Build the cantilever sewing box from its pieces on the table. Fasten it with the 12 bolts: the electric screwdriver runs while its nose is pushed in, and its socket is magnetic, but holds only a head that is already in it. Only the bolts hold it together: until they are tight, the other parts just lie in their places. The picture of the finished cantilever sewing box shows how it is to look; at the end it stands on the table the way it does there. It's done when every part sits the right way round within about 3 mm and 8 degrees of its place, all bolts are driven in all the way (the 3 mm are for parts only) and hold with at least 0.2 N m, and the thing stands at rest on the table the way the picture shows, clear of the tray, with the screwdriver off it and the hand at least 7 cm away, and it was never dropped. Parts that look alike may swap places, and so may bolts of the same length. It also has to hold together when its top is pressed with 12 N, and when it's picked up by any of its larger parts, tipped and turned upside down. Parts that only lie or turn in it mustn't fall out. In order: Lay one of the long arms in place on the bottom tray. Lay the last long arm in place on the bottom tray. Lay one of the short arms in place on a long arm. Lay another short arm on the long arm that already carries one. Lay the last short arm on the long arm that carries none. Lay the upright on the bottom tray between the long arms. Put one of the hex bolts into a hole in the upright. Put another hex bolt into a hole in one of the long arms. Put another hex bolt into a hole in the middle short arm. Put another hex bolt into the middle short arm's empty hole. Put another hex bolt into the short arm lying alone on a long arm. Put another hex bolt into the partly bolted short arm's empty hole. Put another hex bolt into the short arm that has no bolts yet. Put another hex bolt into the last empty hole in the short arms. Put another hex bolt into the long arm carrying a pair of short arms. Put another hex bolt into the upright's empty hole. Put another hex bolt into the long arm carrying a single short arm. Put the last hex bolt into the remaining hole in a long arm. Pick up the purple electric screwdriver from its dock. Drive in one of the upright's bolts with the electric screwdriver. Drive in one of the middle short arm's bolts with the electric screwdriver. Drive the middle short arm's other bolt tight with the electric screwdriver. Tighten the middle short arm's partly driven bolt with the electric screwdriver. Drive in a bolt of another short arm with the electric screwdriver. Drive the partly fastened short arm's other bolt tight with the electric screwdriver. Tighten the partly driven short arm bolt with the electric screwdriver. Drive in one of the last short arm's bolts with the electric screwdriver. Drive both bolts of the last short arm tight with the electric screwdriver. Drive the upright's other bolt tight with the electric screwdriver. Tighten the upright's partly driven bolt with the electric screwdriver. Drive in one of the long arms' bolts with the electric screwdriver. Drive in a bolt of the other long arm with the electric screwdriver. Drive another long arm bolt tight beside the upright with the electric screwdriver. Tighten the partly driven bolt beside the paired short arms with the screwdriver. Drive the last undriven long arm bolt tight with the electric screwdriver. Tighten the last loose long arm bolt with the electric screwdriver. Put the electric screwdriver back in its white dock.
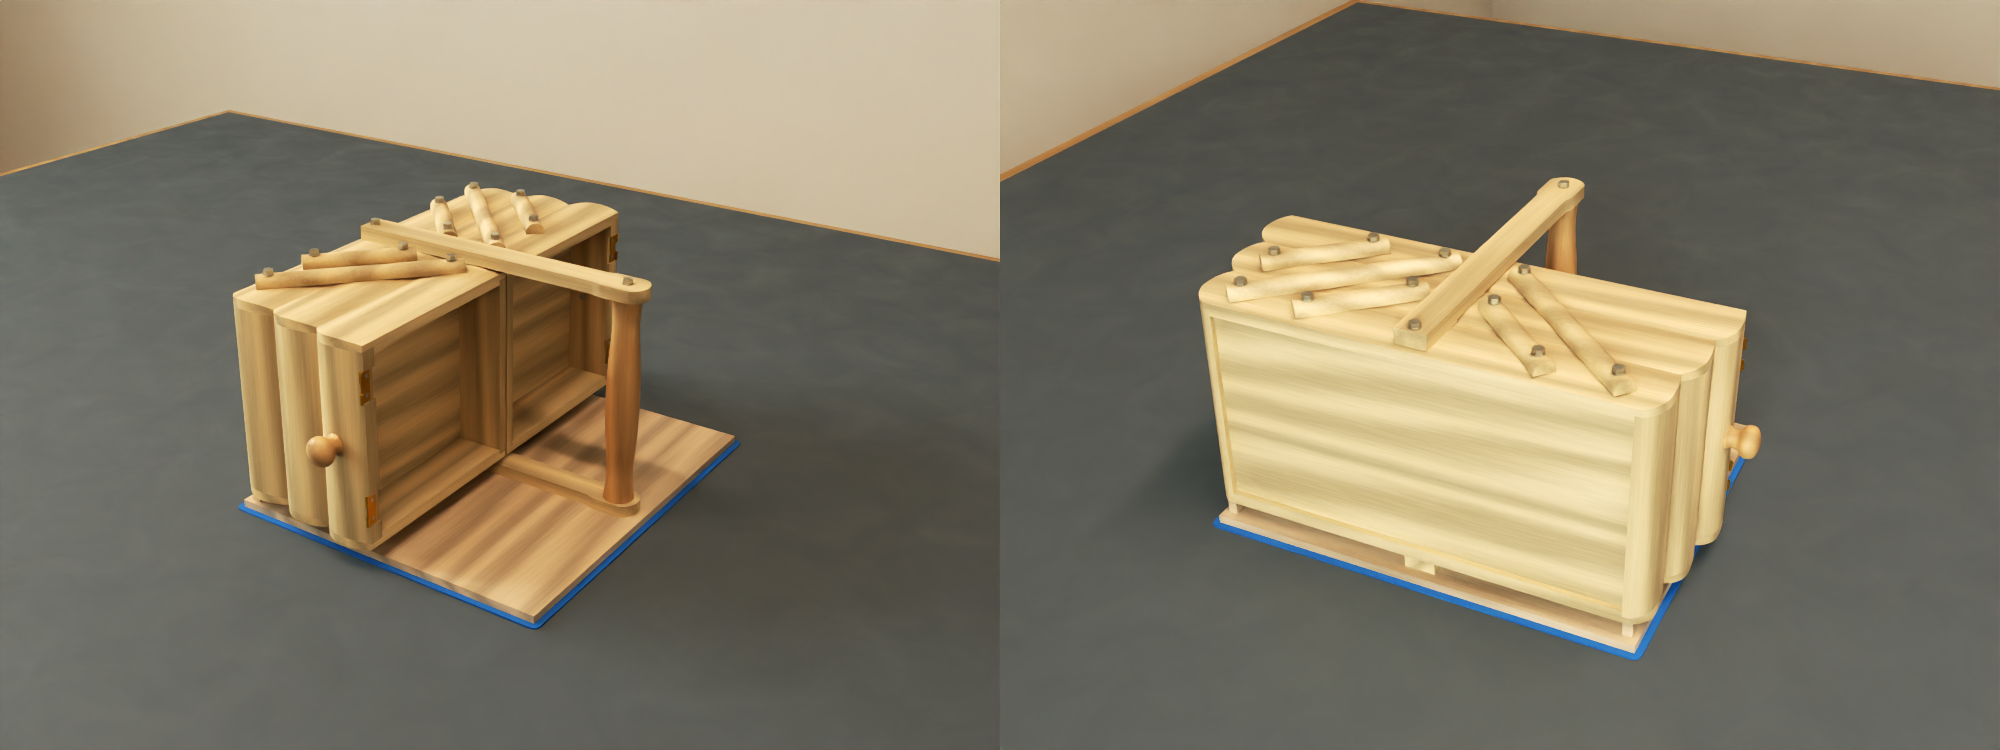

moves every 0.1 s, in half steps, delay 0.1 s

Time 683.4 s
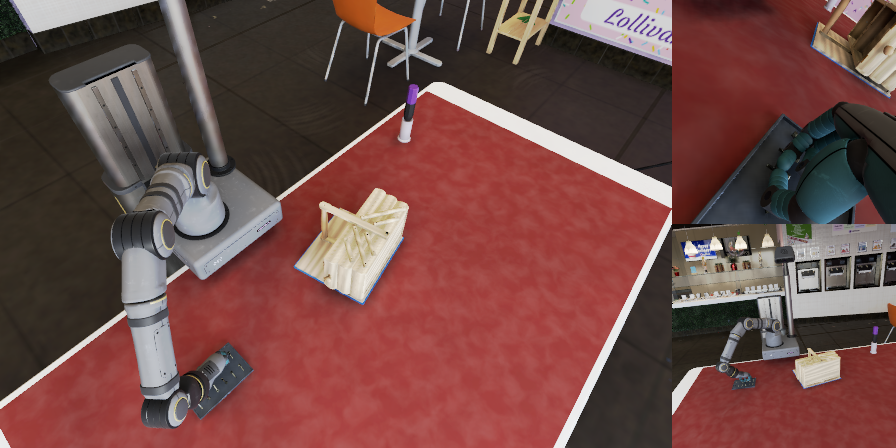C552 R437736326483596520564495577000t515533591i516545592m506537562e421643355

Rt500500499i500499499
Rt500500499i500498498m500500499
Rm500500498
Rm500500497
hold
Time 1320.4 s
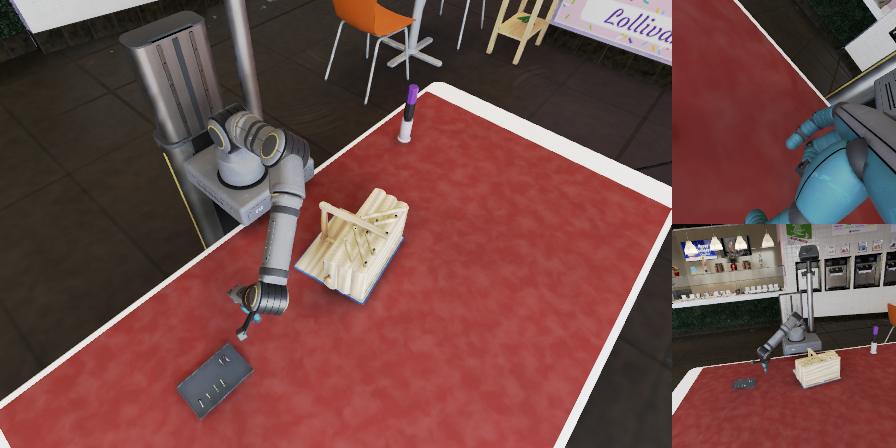C552 R451724355499600500427500569040t513503598i513576598m505536562e479645413

B523440499
B522445499
B519452499
B515461499
B511471499
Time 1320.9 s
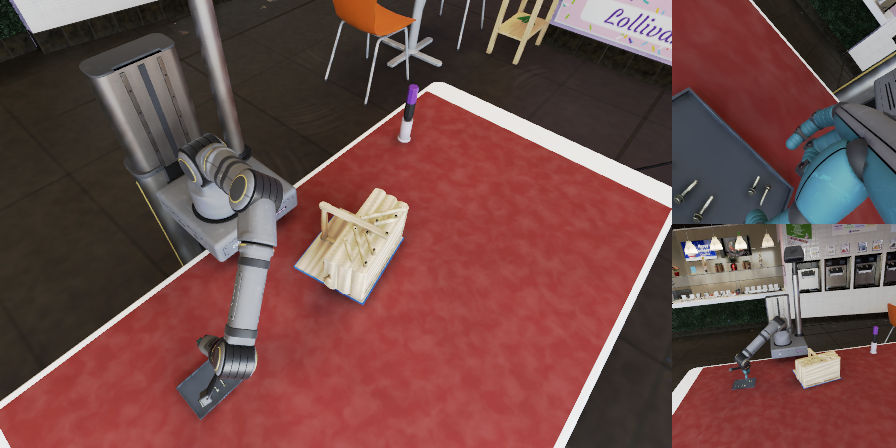C552 R440724326499600500428500569040t513503598i513576598m505536562e467645383

B506484499
hold
hold
hold
hold
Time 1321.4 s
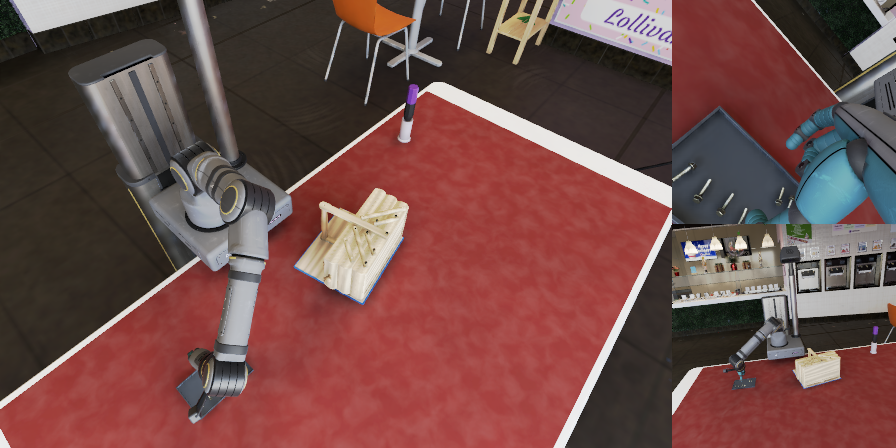C552 R438724320499600500428500569040t513503598i513576598m505536562e464645375

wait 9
Rt500499500i500501500
Rt500493503i500509500m500503509
Rt500480502i502521497m499519527
Rt500471495i504529493m498552533
Rt500474489i504523492m499564521
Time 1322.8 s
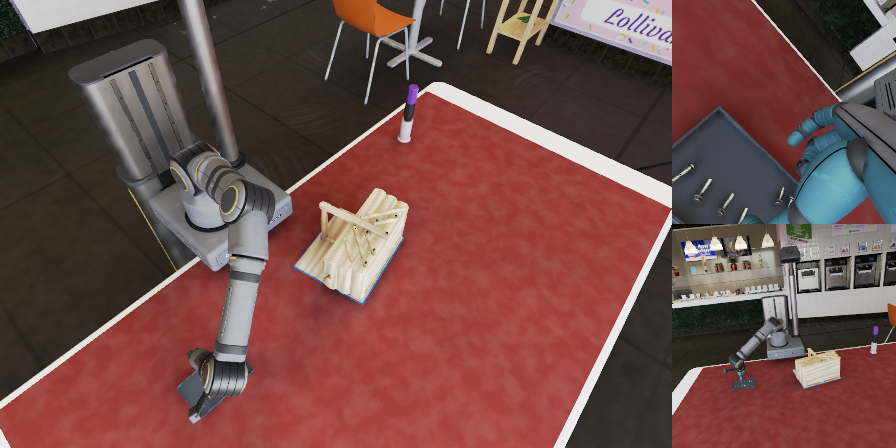C552 R438724320499600500428500569053t513496600i513584598m505539573e464645375

Rt499484490i503515493m500558502
Rt500493494
Rt500498497
hold
hold
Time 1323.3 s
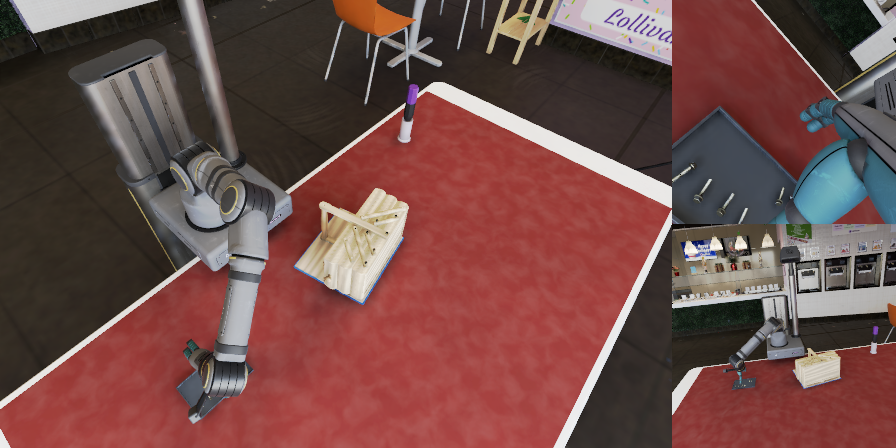C552 R438724320499600500428500569081t513469590i517609590m504609591e464645375

Rt500503503i500497503m500497503
Rt500504505i500491508m500491508
Rm500496504
Rt500503503i500495504m500495504
Rt500502501i500497502m500496502
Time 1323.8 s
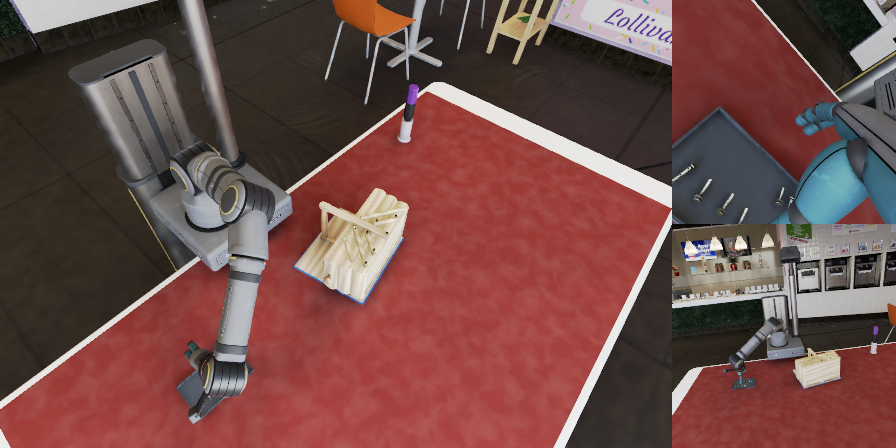C552 R438724320499600500428500569081t513473593i517603596m504604596e464645375

Rt500502501
Rt500503502
Rt500504502
Rt500501501i500498501
Rt500501500m500499501
Rt500498499i500501500m500501500
Rt500501500i501501499m500501500
Rt500501501
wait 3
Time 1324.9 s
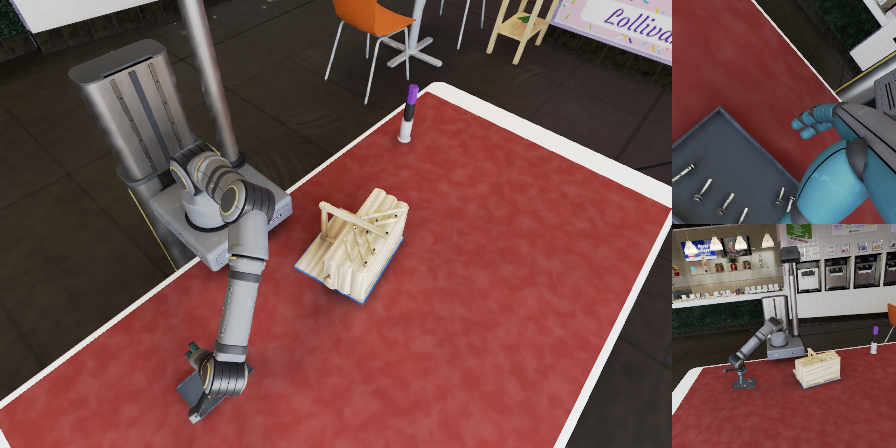C552 R438724320499600500428500569081t513478597i518600597m504601599e464645375

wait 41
Rt500501500i500501500m500499501
R502512499t500502501m500499500
R506526499t500505503i499498501m500497501
R509538498500498498500t500509504i499495502m500496501
R507540497
R504536499
